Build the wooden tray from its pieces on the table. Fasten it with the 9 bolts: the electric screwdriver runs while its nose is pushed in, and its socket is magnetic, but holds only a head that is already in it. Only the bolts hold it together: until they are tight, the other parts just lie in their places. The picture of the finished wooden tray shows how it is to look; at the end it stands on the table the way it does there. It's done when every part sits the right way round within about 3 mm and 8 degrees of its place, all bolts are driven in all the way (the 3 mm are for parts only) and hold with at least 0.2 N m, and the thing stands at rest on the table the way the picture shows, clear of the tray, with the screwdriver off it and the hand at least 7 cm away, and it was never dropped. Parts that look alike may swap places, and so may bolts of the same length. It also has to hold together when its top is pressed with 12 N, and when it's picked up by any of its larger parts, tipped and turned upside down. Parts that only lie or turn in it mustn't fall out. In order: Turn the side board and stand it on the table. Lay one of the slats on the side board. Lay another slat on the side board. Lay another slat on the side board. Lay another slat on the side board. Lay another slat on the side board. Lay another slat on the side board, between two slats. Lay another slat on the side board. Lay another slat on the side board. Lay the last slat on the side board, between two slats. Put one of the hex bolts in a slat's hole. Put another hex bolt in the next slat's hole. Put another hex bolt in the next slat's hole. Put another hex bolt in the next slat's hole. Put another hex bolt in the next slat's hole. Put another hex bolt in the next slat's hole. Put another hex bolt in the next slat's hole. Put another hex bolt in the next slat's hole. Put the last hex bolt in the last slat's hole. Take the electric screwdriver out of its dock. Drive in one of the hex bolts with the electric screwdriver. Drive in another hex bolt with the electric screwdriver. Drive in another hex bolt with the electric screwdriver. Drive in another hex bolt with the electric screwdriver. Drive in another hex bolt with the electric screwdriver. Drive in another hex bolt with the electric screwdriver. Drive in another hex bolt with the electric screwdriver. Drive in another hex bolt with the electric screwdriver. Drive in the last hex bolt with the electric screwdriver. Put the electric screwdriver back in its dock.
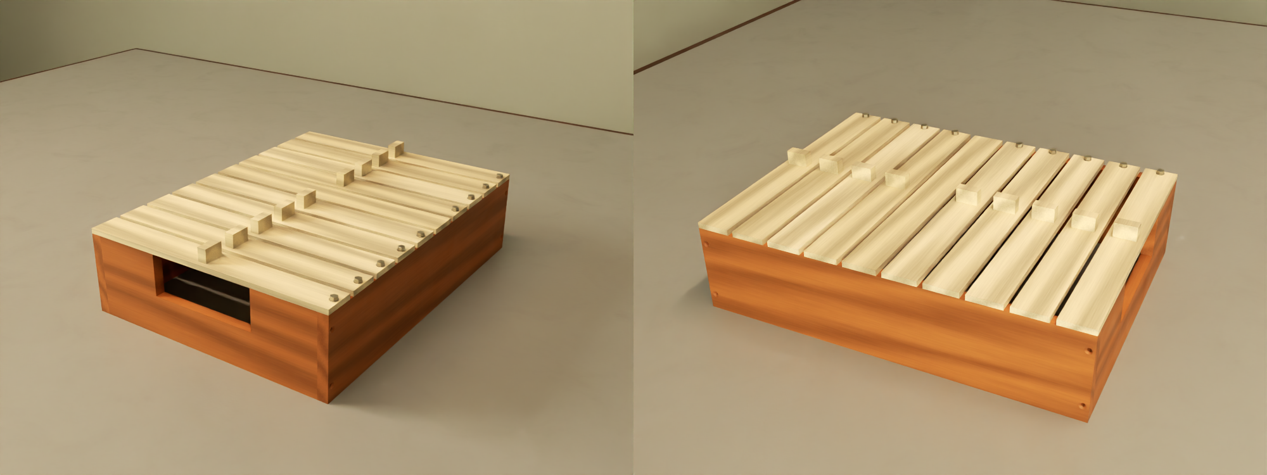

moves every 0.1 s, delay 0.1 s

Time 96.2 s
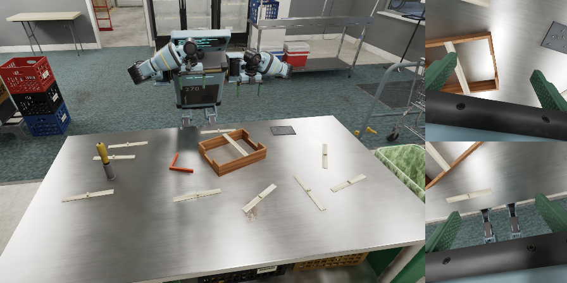C537 R473646556500600499401500487110e404626559 L552664568500600500599500514110e608644607

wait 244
L500500499
L500501497499500500500
L500502495497500500500
L500503493496501500500
L500503491495501500500
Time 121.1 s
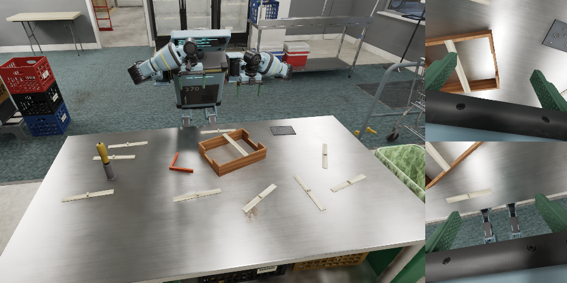C537 R473646556500600499401500487110e404626559 L551664566500600497599500514110e608644607

L499504489494501500500
L499505486493501500500e502499503
L500505484492502500500
L501504482490503500500
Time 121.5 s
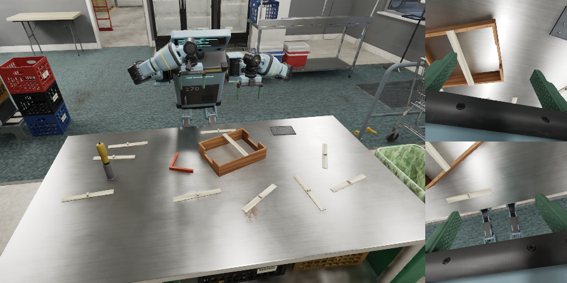C537 R473646556500600499401500487110e404626559 L551666560500599488599501512110e609644608

L501505480489503500500
L502503477488503499500e502500503
L502503476487504498500
L502501475486505497500
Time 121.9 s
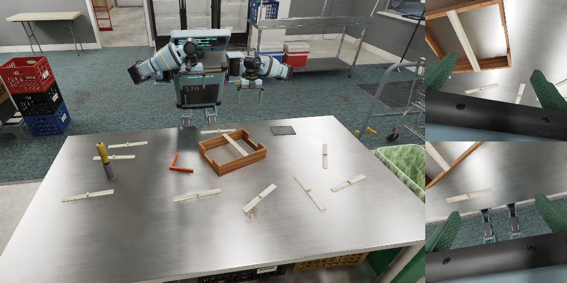C537 R473646556500600499401500487110e404626559 L552668551500596471600502506110e609646609

L503500474485506496500e503502504
L503499472483507495500
L503496472482508494500e504502506
L503495472482509493500
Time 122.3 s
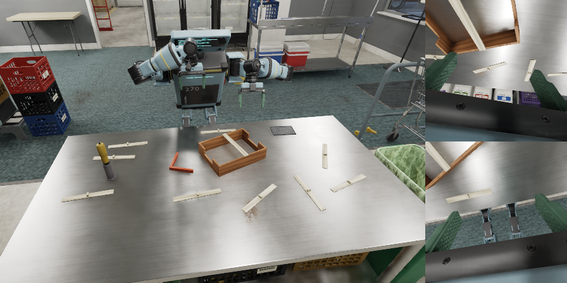C537 R473646556500600499401500487110e404626559 L553668539502586449600496497110e610647611

L503492472481511492500
L502491473480512490500e504503506
L501487475480512488500
L499484478479513486500
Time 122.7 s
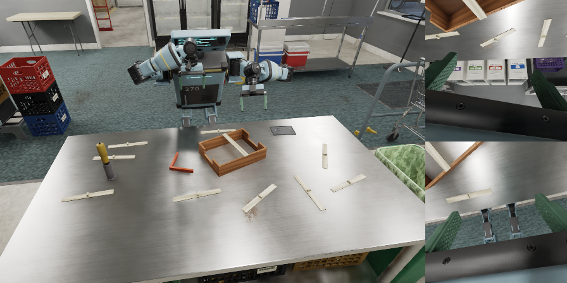C537 R473647556500600499401500487110e405627559 L554665527502568427596479483110e612648613

L496482480478514485500e504502507
L493484483479515483500
L490481487478516481500
L487482491478516479500e504504507
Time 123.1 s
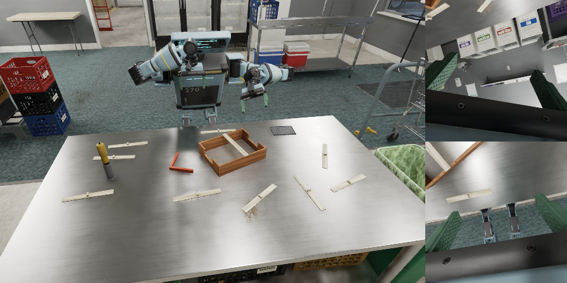C537 R473646556500600499401500487110e405627559 L552657518497541409583449475110e613650615

L485481495478516477500
L483478498477516475500
L484476500476515473500
L484474502476513471500
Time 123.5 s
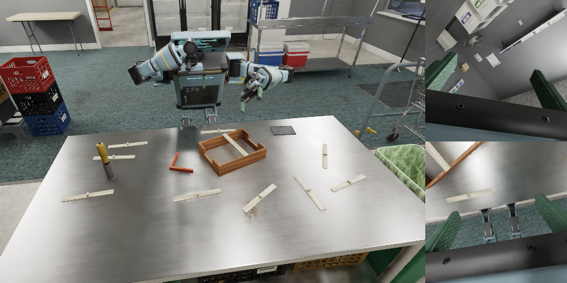C537 R473646556500600499401500487110e405627559 L545647516483511402551416482110e615652618

L483475504475512470500e502499504
L481478507474511468500
L480482511474510466500
L479488514475509466500
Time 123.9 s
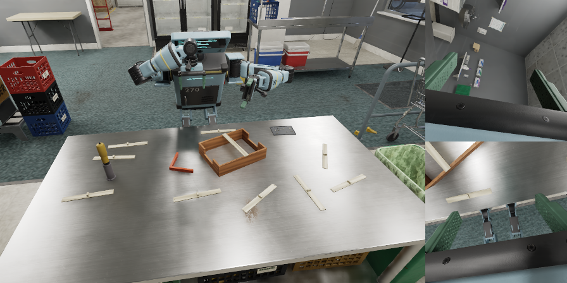C537 R473646556500600499401500487110e405627559 L537637519464486408505401513110e616652619

L478495516475509465500
L477501517474508464500
L478507517474507463500e501499503
L479513517475507462500
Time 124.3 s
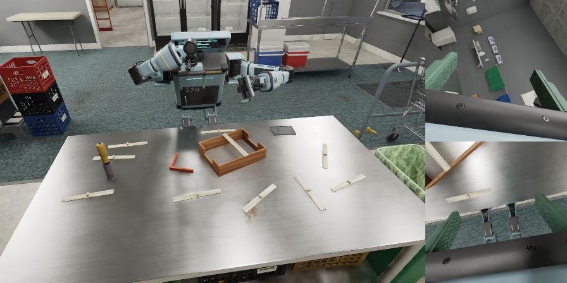C537 R473646556500600499401500487110e405627559 L527636526443478421458425551110e616652621

L480519518476509460500
L480525518479512461500
L481523517484514465500
L484522517488514469500
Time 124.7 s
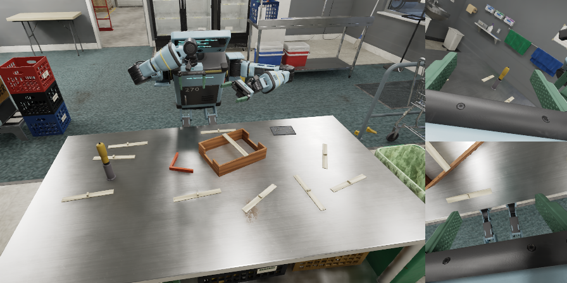C537 R473646556500600499401500487110e405627559 L518645534422494437440480577110e616652621

L489521517490514471500
L495522516491514472500e498494497
L499523515492514473500
L503523515493514473500
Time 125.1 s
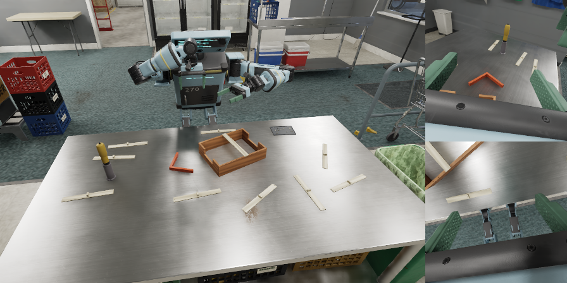C537 R473646556500600499401500487110e404626559 L514654541414522454457517589110e616650620

L508523514493514474500
L512521513493514475500
L516520512494514475500e498498496
L519518511495513476500
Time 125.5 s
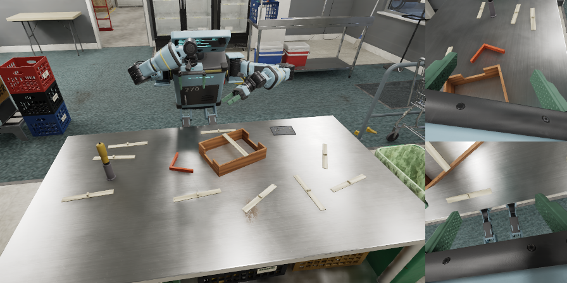C537 R473646556500600499401500487110e405627559 L519664547420551468488539591110e615648619

L521517510496513477500
L523514510497512478500
L524514509498512479500e498498497
Re498497500 L526511508498512480500
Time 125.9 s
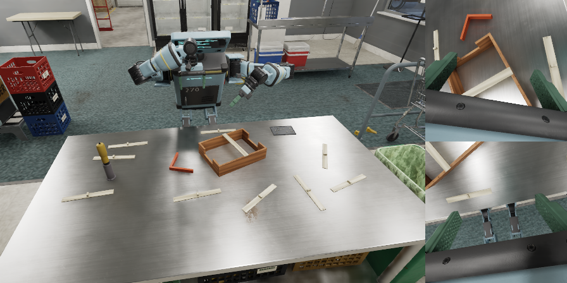C537 R473646556500600499401500487110e405628559 L528671552437574478520543588110e615646619

L526508509499511481500e499498497
L526505508500510482500
L526509508501509483500
L525503507501509485500
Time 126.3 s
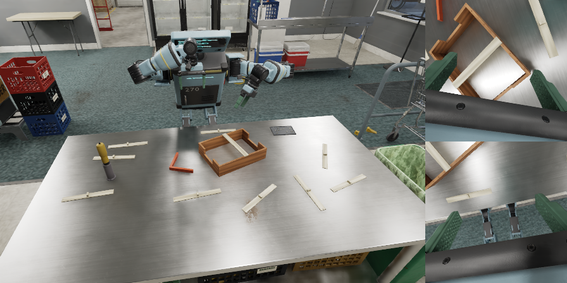C537 R473646556500600499401500487110e404626559 L540675555457589486546535582110e614645618

L524501507502508486500e499499497
L523500506502507486500
L522499506502507487500
L521499506502506489500
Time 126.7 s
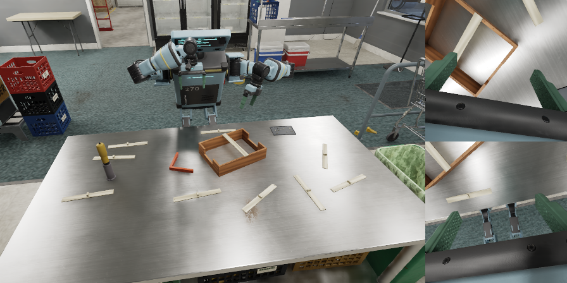C537 R473646556500600499401500487110e404626559 L550675558476597492562522575110e614644617

L519497506502505490500
L517497506502505491500e499500498
Re502503499 L514497505503504492500
L513497504503503493500
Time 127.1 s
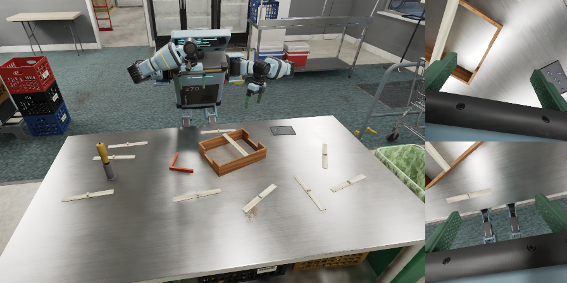C537 R473646556500600499401500487110e404626559 L559674561489599496570510570110e614644617

L511497503502503494500
L509497503501503495500
L507498503501502496500
L505498502501501497500
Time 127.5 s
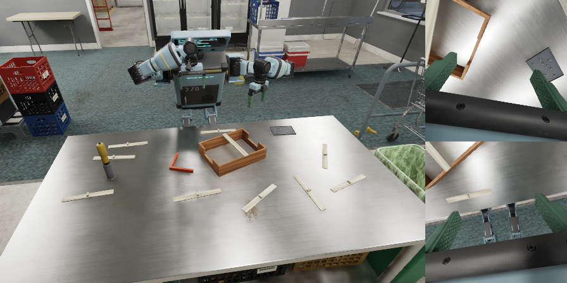C537 R473646556500600499401500487110e404626559 L563673562498600499574502567110e614643617

hold
L501500500
hold
hold
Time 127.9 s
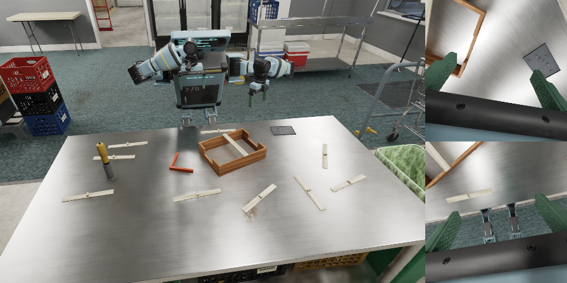C537 R473646556500600499401500487110e404626559 L564672563500600500574500567110e613643617

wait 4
B500501499
B501504497
L500500500 B502507493
B502511489
B503515485
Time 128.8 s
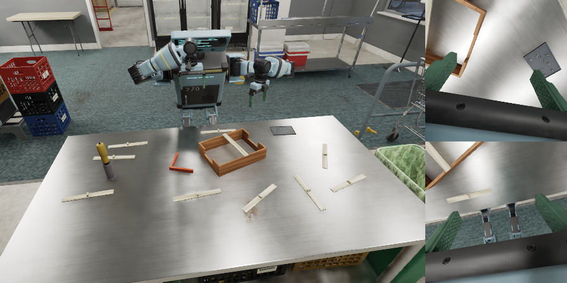C537 R474646556500600499401500488110e405626560 L565672561500600500575500566110e615643614

B504519482
B505523479
B506526476
B507528474
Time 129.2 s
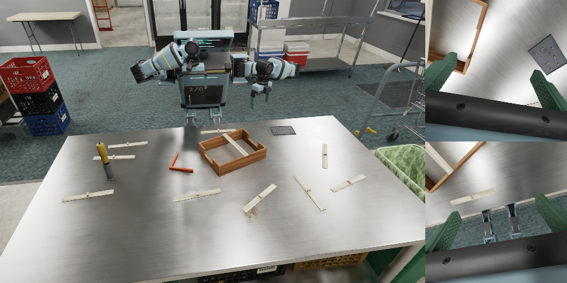C537 R476646555500600499400500494110e409626564 L568672555500600500579500561110e622643604

B507530471
B508532469
B508534467
B508536466
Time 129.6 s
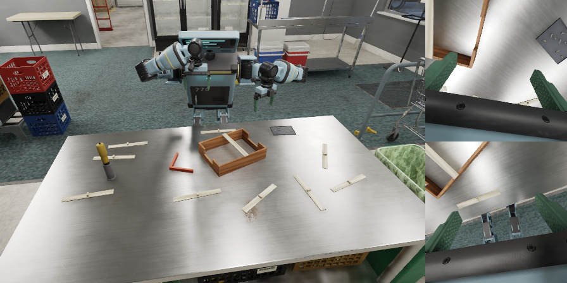C537 R480646554500600499400500503110e414626569 L571672546500600500584500554110e630643589

B509537465
B509537465
B509537464
B509537464
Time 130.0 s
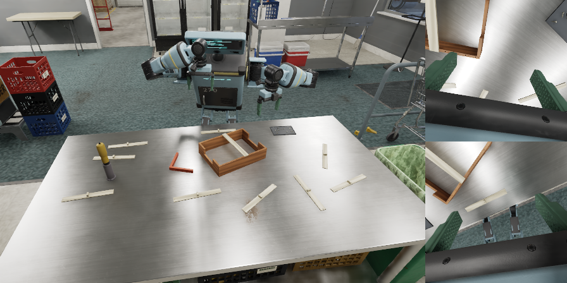C537 R485646552500600499401500514110e421626574 L575672534500600500590500545110e638643570

B509536465
B508535466
B508534468
B507532470
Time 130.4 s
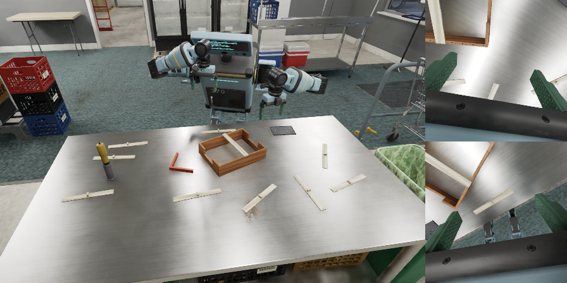C537 R489646549500600499403500525110e428626578 L577672522500600500594500535110e643643551

B507530472
B506527474
B506524477
B505521480
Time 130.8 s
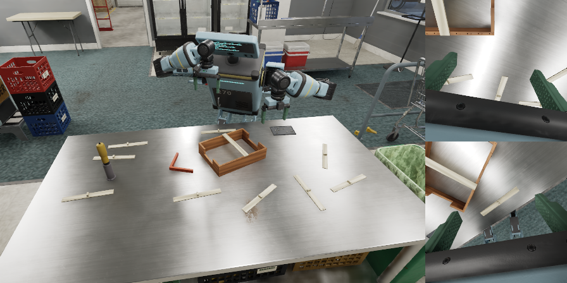C537 R493646547499600499406500533110e433626581 L577672512500600500596500527110e646643537

B504518483
B503515486
B502511490
B501506494
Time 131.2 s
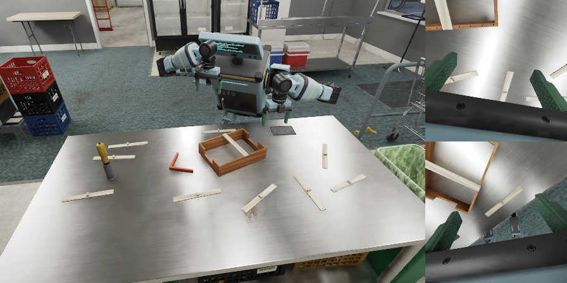C537 R495646545499600499407500537110e437626582 L577672506500600500598500522110e647643529

hold
hold
hold
hold
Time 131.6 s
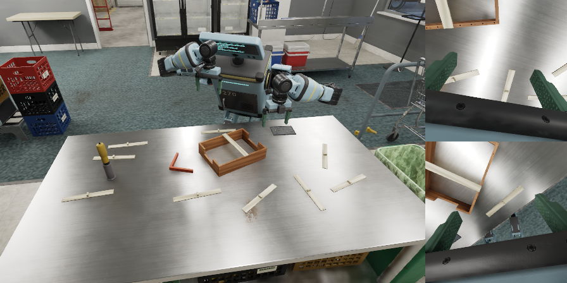C537 R495646546500600499408500538110e437626583 L577672506500600500598500521110e647643528

hold
hold
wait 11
L500500500500500500497
R497502501 L497502501
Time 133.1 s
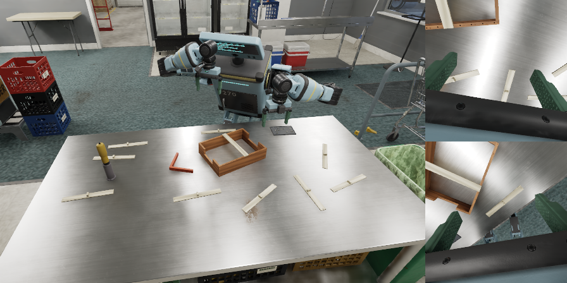C537 R495646545499600499408500538110e437626583 L577672506500600500598500521110e647643528

R493504503e492499507 L493504503500499500490
R486509506e484496515 L484509506500497500500
R477515511e476495524 L474514510500495500490
R469520514e470495533 L466518513500494500500
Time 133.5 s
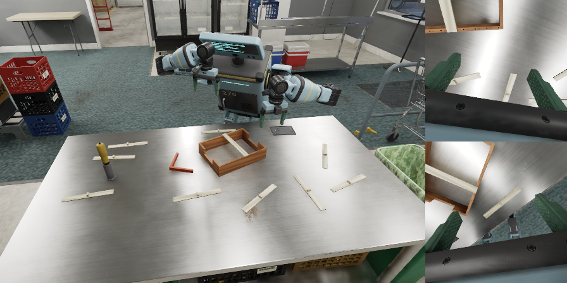C537 R489650548499600499407500538110e430625589 L570676508500600500597500525090e643643525

R464523517e468495539 L461521515500493500490
R462524518e469501540 L458522515500492500500
R461525518 L459523515500492500490
R461526518 L459526515500492500500
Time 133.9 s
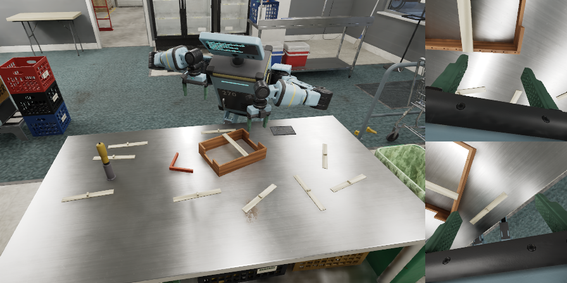C537 R472661556499600499407500538110e417627606 L553686515501600500593499536070e628645519

R462526519e475520535 L459526514500493501493
R461527519 L461525514500493501500
R461526518 L465521512500494500497
R460526519 L473516510500496500500
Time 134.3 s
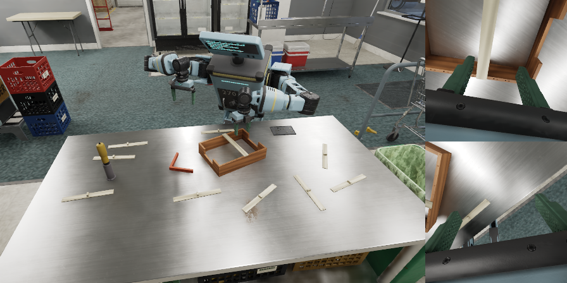C537 R455673565500600499407500538110e407637622 L535697521501600501589499546060e612649515

R460525519 L483509506500497501500
R461525519 L492505503500498501500
R462525518
R464523517 L499500500
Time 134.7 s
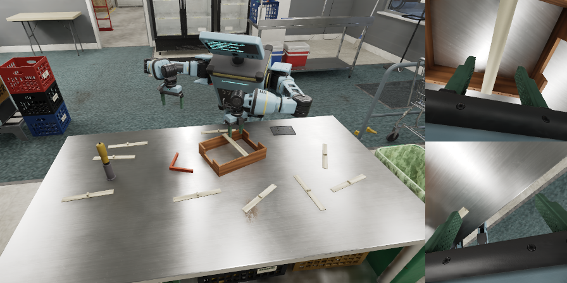C537 R437684573499600500407500538110e402646640 L531700523500600500587500549060e607650514

R468522515
R476517511
R484511507
R492505504
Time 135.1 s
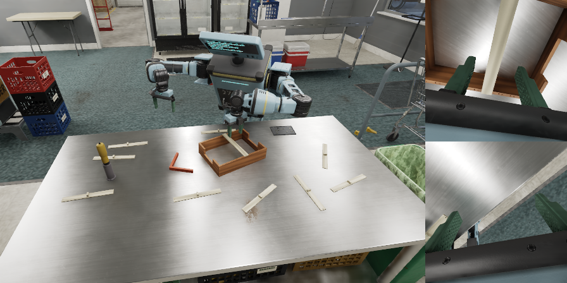C537 R426692578499600500407500538110e402650650 L530700523500600500587500549060e607650514

R497502502
hold
hold
hold
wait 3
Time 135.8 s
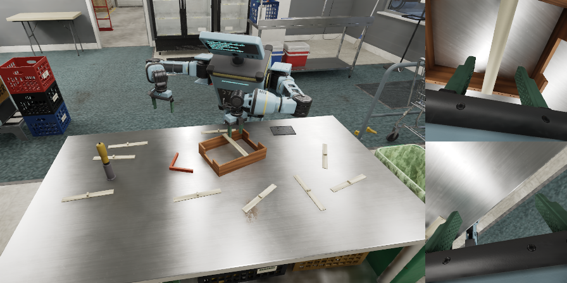C537 R425692579499600500407499538110e402650651 L530700523500600500587500549060e607650514

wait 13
L500500500500500500503
L501503500
L501506500500500500495
L500513500
L500519499500500500492
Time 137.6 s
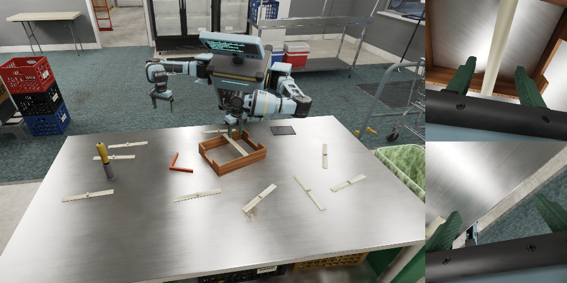C537 R425692579499600500407499538110e402650651 L531703523500600500587500549055e607652514

L501524500
L501527500500500500496e501510500
Re500497500 L501526500
L501521500
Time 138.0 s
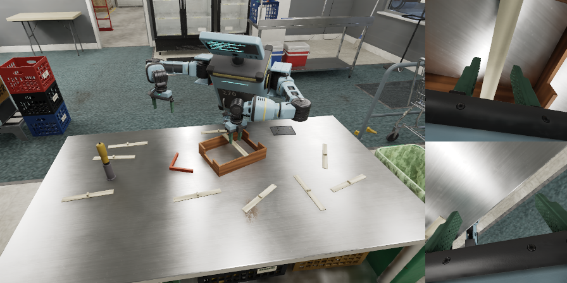C537 R425692579499600500407499538110e402649651 L531714523500600501587499549045e608657514

L501514500
L501510500
hold
L500501500500500500503
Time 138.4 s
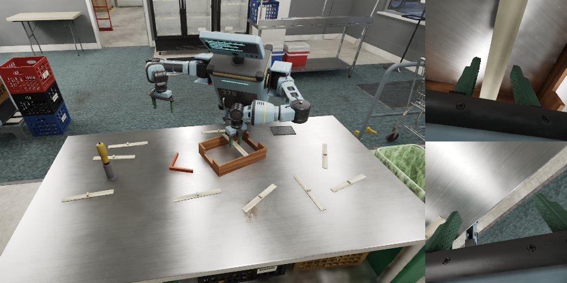C537 R425692579499600500407499538110e402649651 L531718523500600500587500549045e608659515

L500500500500500500460
L500500500500500500460
L500500500500500500460
L500500500500500500467
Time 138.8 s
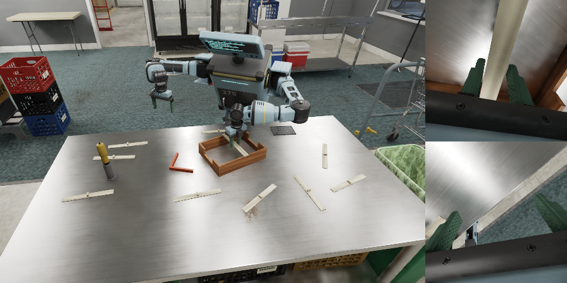C537 R425692579499600500407499538110e402649651 L531718523500600500587500549027e608659515

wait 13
L500499501
L500498501
L500497500
L499495500
L498489500
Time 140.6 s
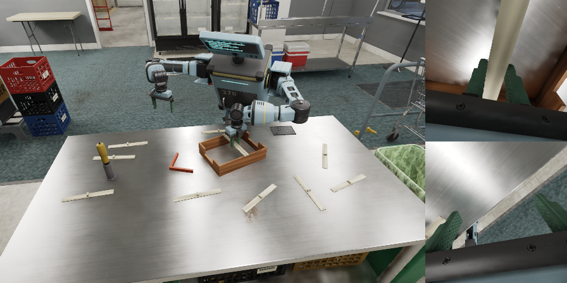C537 R425692579499600500407499538110e402649651 L531718523500600501587499549027e608658515

L498483500499499500500
L495484502499491500500
L490489505500483501500
L488493506500481501500
